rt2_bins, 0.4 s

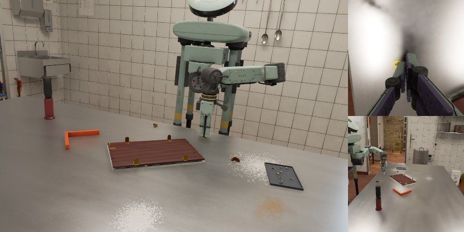R 499 109 25, 0 0 -100, 100 6 0, 0. Base. Camera 1533 310 403, -91 -30 -29, -34 94 8

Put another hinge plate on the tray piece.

0 128 128 133 128 128 128 255 128 128 128
